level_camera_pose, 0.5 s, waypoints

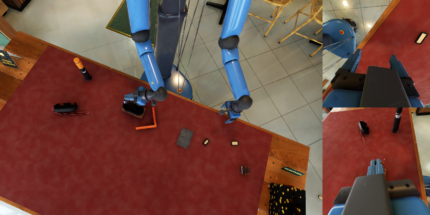R -125 991 376, -81 57 11, 12 -1 99, 4. L 474 1046 302, 0 100 0, 15 0 -99, 86. Base. Camera 1154, 7 95 31, 100 -7 0
R469748344419557511512499599004 L618762326500600500515500401086 B500500500

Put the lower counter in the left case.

R469758344419557510512500599000 L618762326500600501514500401086
